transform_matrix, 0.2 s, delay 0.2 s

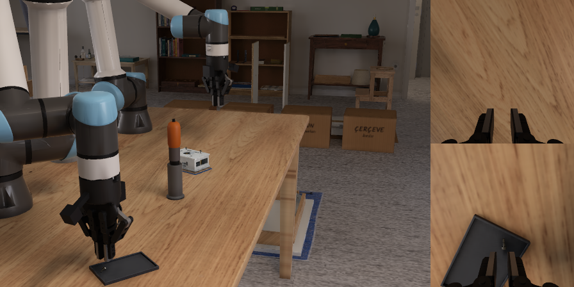R 459 -653 53, 0 1 -100, -97 24 0, 12. L 446 260 171, 1 0 -100, 87 -50 1, 18. Camera 910 -1527 524, -25 93 -27, 97 26 0
right matrix: -0.237 -0.972 0.002 0.459 -0.972 0.237 0.015 -0.653 -0.015 0.002 -1.000 0.053; gripper: 0.012
left matrix: 0.498 0.867 0.009 0.446 0.867 -0.498 0.005 0.260 0.008 0.005 -1.000 0.171; gripper: 0.018

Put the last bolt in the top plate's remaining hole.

right matrix: -0.233 -0.972 0.001 0.458 -0.972 0.233 0.014 -0.652 -0.014 0.002 -1.000 0.050
left matrix: 0.498 0.867 0.009 0.446 0.867 -0.498 0.004 0.259 0.008 0.006 -1.000 0.171
